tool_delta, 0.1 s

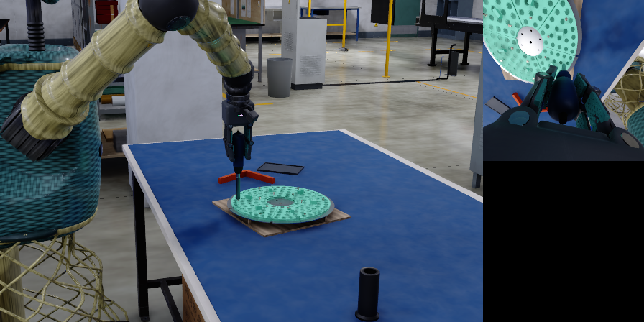R -8 462 1714, 0 99 13, -96 4 -28, 34. Base. Camera 646, 0 27 96, 100 0 0

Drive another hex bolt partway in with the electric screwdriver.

R496499500499504500490 B500500500
